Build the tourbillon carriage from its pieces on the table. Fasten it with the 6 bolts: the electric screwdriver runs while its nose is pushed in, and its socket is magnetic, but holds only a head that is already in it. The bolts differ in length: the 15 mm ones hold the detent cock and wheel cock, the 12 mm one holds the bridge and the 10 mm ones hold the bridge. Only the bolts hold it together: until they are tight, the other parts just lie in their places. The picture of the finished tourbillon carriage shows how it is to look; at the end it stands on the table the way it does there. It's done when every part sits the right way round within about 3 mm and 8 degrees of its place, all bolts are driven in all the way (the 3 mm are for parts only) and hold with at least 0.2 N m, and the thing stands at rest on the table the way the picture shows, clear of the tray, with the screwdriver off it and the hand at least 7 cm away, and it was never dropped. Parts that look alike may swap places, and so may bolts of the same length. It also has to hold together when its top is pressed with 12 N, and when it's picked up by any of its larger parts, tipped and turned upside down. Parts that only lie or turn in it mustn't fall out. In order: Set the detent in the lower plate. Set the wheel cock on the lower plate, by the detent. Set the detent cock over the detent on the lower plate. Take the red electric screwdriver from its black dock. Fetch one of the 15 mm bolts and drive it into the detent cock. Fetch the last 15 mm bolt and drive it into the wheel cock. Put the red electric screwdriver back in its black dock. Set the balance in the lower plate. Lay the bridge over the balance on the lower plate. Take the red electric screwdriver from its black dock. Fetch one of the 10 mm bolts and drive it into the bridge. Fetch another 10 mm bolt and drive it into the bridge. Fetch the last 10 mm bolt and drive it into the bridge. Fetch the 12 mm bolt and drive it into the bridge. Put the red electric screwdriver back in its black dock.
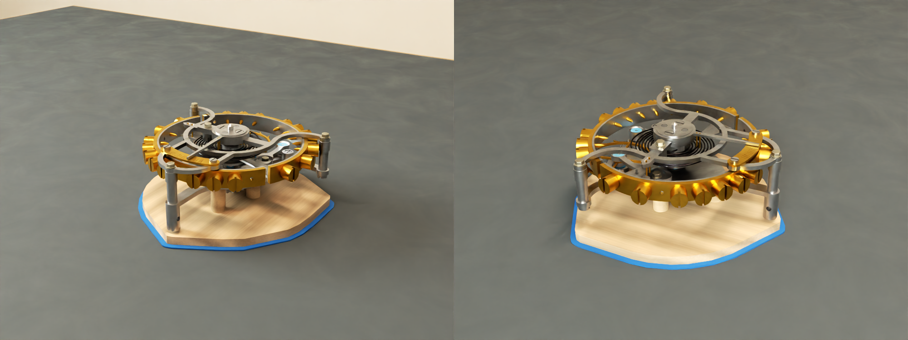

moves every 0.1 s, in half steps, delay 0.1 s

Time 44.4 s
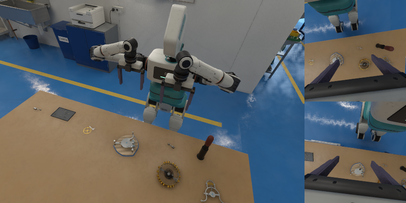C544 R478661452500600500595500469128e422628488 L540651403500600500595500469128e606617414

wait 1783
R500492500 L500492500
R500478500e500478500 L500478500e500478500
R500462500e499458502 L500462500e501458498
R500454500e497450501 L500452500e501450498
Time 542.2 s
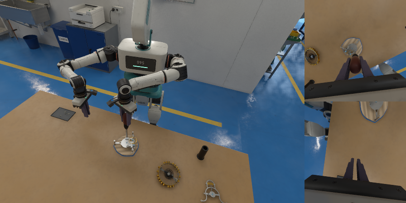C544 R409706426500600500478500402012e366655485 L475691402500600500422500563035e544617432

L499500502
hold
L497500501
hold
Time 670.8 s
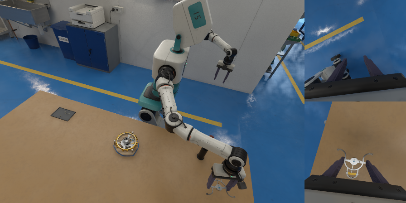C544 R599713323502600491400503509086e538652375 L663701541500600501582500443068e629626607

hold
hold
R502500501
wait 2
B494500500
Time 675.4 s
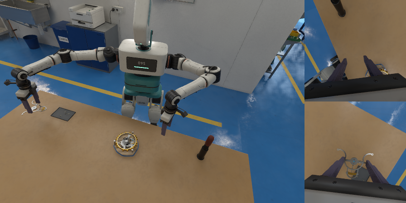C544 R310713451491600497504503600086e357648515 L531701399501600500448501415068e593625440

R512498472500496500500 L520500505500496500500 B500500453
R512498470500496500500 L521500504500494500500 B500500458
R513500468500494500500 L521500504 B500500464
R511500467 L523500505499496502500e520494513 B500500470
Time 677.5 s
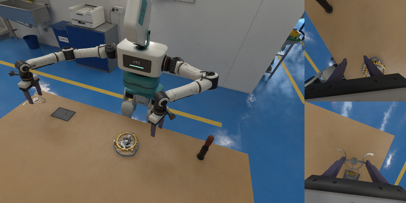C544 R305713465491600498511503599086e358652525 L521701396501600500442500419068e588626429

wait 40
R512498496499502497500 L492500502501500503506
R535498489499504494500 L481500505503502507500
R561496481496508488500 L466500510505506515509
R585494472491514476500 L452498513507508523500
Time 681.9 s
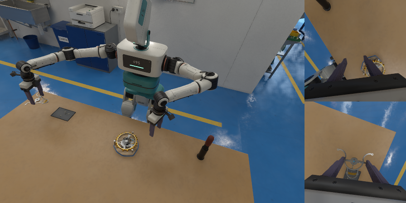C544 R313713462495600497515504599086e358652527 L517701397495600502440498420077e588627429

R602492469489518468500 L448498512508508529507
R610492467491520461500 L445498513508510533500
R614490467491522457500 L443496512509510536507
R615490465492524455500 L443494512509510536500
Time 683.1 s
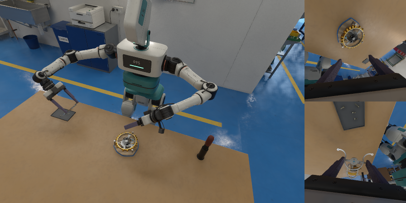C544 R385706441571565474553475581086e359661530 L481697406428565524440459431108e592646430

R606484464505514454500 L449492514503506537500
R608482466508512453500 L451492515503506537500
R606482469509510451500 L449490514503504537500e487546499
R606482469508508453500 L449490514502504539500
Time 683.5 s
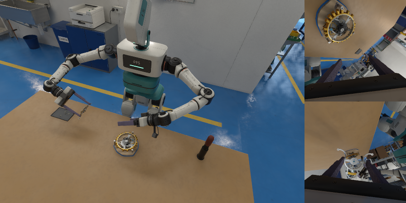C544 R406703434585542470549455575086e361667529 L471696408415545528449447433108e591654430

R603484470509506454500 L451490515502504539500
R599484472511504455500 L452490513502502539500
R591484474508502460500 L454490514501502536500
R580488477506502471500 L456490515501502533500
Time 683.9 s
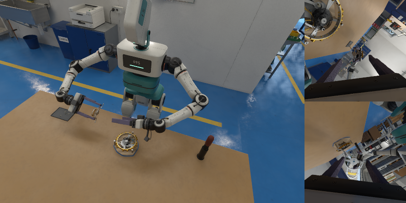C544 R431699427594510469530434569086e367680522 L459693412406516531466434433108e584670430

R564490480505500480500 L458492514501500529500
R551494486504500486500 L462494512500500519500
R533496492 L469496509500500512500
R514498497499500497500 L479500508
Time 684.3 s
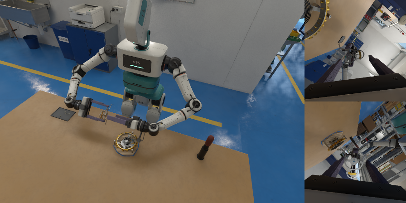C544 R442698424595501469522429567086e371685519 L451692414405501532476429433108e579678431

L487500506
L491500504
hold
L497500501
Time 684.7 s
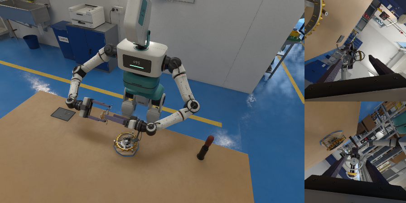C544 R443697424595500469522429567086e371686519 L448692415405500532478429433108e576680431

hold
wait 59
L497500501
L488500504500498500500
L480502506
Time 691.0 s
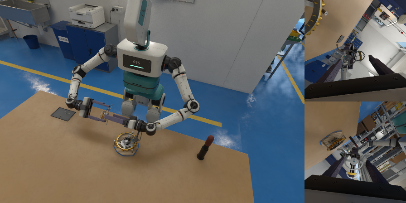C544 R443697424595500469522429567086e371686519 L447692415405500531478429433108e575680431

L476502509
L477502507
L479502508
L482500506
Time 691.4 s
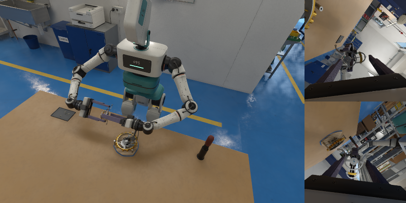C544 R443697424595500469522429567086e371686519 L442692417405500531478429433108e572681430

L488500504
L492500502
hold
hold
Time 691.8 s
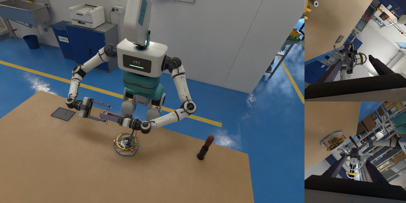C544 R443697424595500469522429567086e371686519 L440692418405500531478429433108e570681430

L500500500500500500494
hold
L500500500500500500494
L500500500500500500494
hold
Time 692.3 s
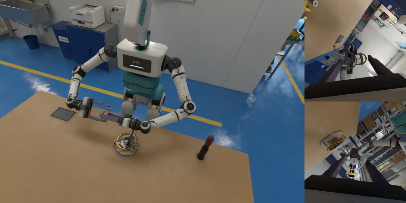C544 R443697424595500469522429567086e371686519 L440692418405500531478429433096e570681430

L502500501500500500494
hold
L500500500500500500494
hold
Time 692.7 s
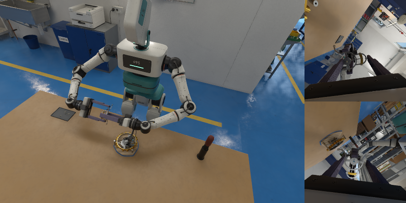C544 R443697424595500469522429567086e371686518 L440692418405500531478429433095e571681430

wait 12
R500500500500500500514
hold
hold
hold
hold
hold
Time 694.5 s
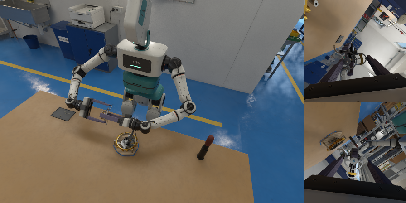C544 R443697424595500469522429567100e371686518 L440692418405500531478429433095e570681430

R497500501
R481500507
R461500514499500502500
R452504517499500513500
R451508519498500527500 L501500498499500497500
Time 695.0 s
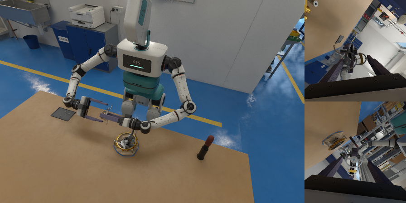C544 R437698426595502469523430567100e370684520 L440692418405500531478429433095e570681430

R455510517494498541500 L511504490492500486500
R460514515493494550500 L521510480483500473500
R460514515493492554500 L527516475477502465500
R459514517494490555500 L529518471474504458500
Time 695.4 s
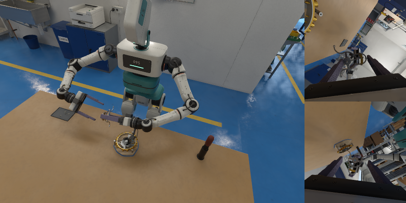C544 R426700430589535471545447572100e363671524 L444695414407520530465427441095e574670425

R458512519495488553500 L529518471472506454500
R456512518496488552500 L531518472472506454500
R456512518498486553500 L532520471473506453500
R455510519498482553500 L534520472474508454500
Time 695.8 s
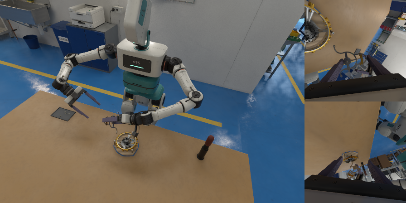C544 R417703434570568477555470578100e360662524 L450699408422557526438434458095e571648420

R455510519501480552500 L535520470474508454500e460416489
R455510519504480551500 L535522470474510454500
R453508518505480550500 L534524472474512454500
R451506519505478550500 L533526473477512453500
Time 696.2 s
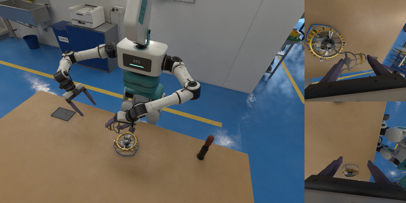C544 R406705438541590486550490586100e360656519 L458704401449584517415453475095e561633418

R452504520507476549500 L533524473478512451500
R452502520510476548500 L531528477480512452500
R454502521512478542500 L529534480482512453500
R458502519510484534500 L526538485483512455500
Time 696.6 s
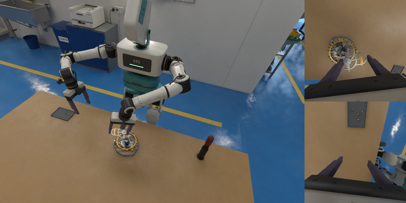C544 R397706442512599496538500593100e361654513 L464710396479598508403480488095e548626418

R474500512506490520500 L515542491487510468500
L505546496493506484500
L503538499
L500522500
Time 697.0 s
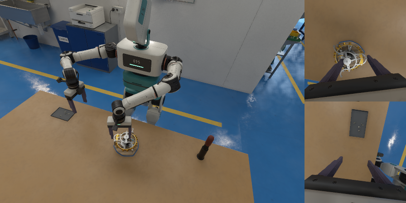C544 R392705444499600500532500595100e361653511 L467719395500600501400500494095e534627420

L500512500
L500508500
L500506500
L499504502
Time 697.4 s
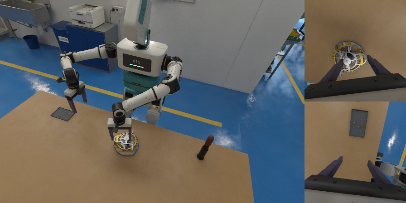C544 R392706444500600500532500595100e361653511 L467722394500600501400500494095e534629419

hold
L500502500
hold
hold
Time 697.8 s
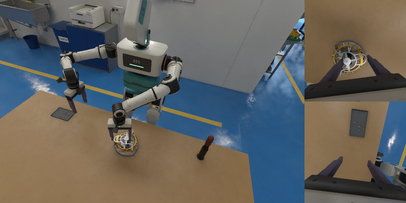C544 R392706444500600500532500595100e361653511 L467723394500600501400500494095e534629419

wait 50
L500500500498500499500
L500504500
L500506500
L500508500
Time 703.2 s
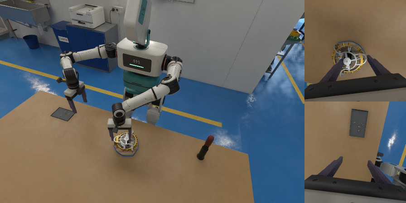C544 R392706444500600500532500595100e361653511 L467723394500600500400500494095e533629419

L500506500498500499500
L500504500
L500504500
L500506500
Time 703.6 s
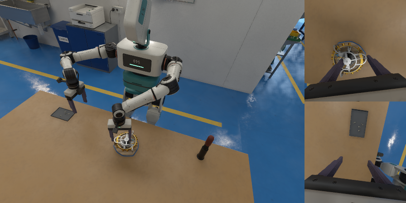C544 R392706444500600500532500595100e361653511 L467725394500600499400500494095e533630419

L500506500
hold
L500502500
L500502500
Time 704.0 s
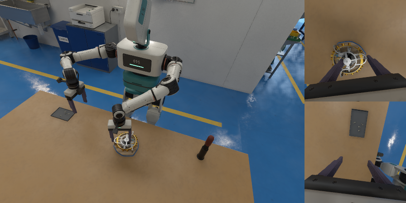C544 R392706444500600500532500595100e361653511 L467726394500600499400500494095e533631419

L500502500
hold
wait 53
L497500501
hold
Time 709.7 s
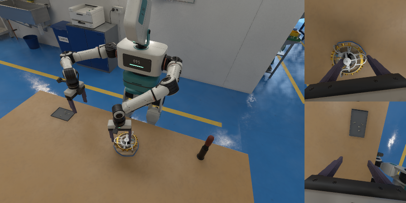C544 R392706444500600500532500595100e361653511 L467726394500600499400500494095e532631419

hold
L500500500
hold
L503502499
hold
L502500501
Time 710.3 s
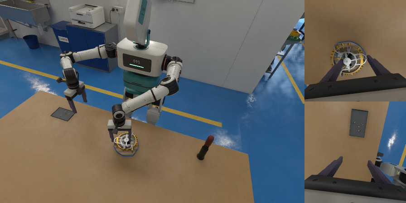C544 R392706444500600500532500595100e361653511 L467726394500600499400500494095e533631419

hold
hold
hold
hold
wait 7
